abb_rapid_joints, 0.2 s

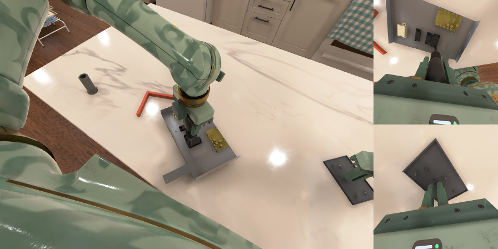R joints 44 32 -30 65 81 -117 -148, 519 -375 28, -8 -2 -100, 28 -96 0, 9. L joints 111 36 -119 128 110 -80 81, 357 142 186, 0 1 -100, -52 -85 -1, 34. Torso joints 337. Base. Head 28 58. Camera 127 32 598, 47 25 -85, 47 -88 0
T_ROB_R: MoveAbsJ [44.5,32.4,-30.0,65.1,81.1,-116.9,-147.8], vmax, fine, tool0;
T_ROB_R: g_MoveTo 9.5;
T_ROB_L: MoveAbsJ [111.0,35.8,-118.5,127.6,110.0,-80.4,80.8], vmax, fine, tool0;
T_ROB_L: g_MoveTo 34.3;
Set_torso [336.5];
Set_base [0.0,0.0,0.0];
Set_head [28.1,57.9];

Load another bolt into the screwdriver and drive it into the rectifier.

T_ROB_R: g_MoveTo 9.7;
T_ROB_L: MoveAbsJ [110.6,35.9,-118.7,127.6,109.4,-80.2,80.8], vmax, fine, tool0;
T_ROB_L: g_MoveTo 24.6;
Set_head [28.0,57.9];
